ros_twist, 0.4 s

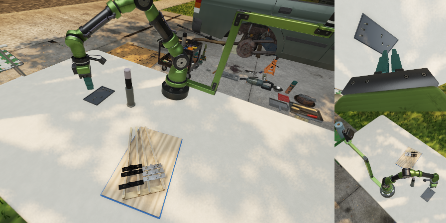R 331 -326 105, 0 0 -100, 65 76 0, 13. Camera 721 275 562, -66 -29 -69, -47 88 8

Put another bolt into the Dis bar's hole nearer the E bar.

twist: {linear: {x: -0.034, y: -0.065, z: -0.122}, angular: {x: 0.01, y: 0.00, z: -0.12}}
gripper: {position: 0.013}
